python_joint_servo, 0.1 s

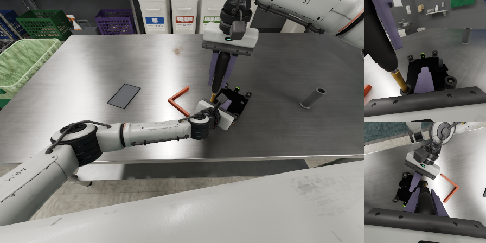R joints 94 39 -82 93 -86 100 -98, 491 -195 168, 0 0 -100, 47 88 0, 34. L joints 59 -3 -94 83 -2 -43 -108, 493 -269 44, 61 -68 -40, -75 -67 0, 0. Torso joints 284. Camera 139 -11 481, 55 -9 -83, -17 -99 0
right.servo_j([1.648, 0.685, -1.435, 1.614, -1.501, 1.750, -1.712])
right.gripper.move(0.034)
left.servo_j([1.027, -0.057, -1.647, 1.446, -0.033, -0.753, -1.887])
left.gripper.move(0.000)
torso.move(0.284)

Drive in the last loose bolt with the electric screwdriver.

right.servo_j([1.639, 0.690, -1.437, 1.619, -1.507, 1.736, -1.713])
right.gripper.move(0.024)
left.servo_j([1.030, -0.059, -1.648, 1.443, -0.021, -0.753, -1.890])
